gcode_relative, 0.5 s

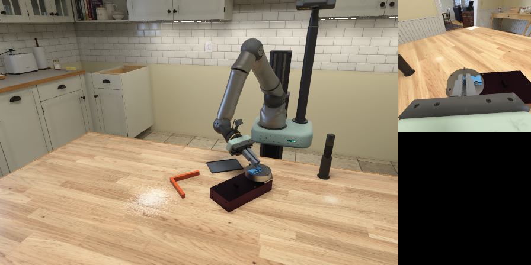R 592 -14 105, 52 75 -41, 83 -56 2, 6. Base. Camera 1518 95 608, -87 -32 -38, -34 94 -2

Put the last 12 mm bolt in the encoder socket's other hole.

G91 G1 X0.5 Y0.6 Z-4.1 A0.0 B0.0 C0.0 S0.0
